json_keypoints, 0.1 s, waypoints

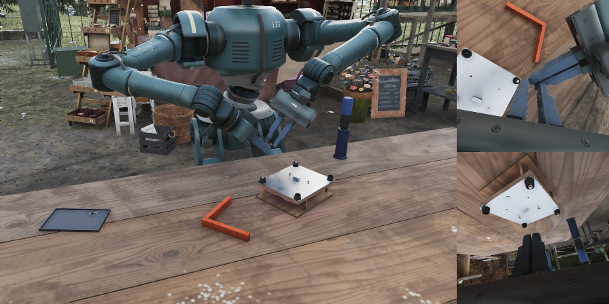R 440 -116 163, 0 74 -67, -100 -1 0, 2. L 440 -92 179, -1 -56 -83, -70 -58 41, 15. Base. Camera 1269 -522 557, -86 31 -41, 34 94 0
{"right": {"points": [440.5, -205.1, 243.1, 451.1, -115.7, 163.0, 429.5, -115.8, 162.9]}, "left": {"points": [441.6, -24.5, 278.4, 427.8, -102.1, 186.3, 452.4, -81.7, 172.1]}, "base": [0.0, 0.0, 0.000]}

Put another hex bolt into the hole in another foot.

{"right": {"points": [440.3, -205.3, 242.7, 450.0, -116.0, 162.5, 430.0, -116.1, 162.5]}, "left": {"points": [441.6, -24.2, 276.3, 427.9, -102.2, 184.4, 452.5, -81.8, 170.1]}, "base": [-0.4, 0.2, 0.000]}
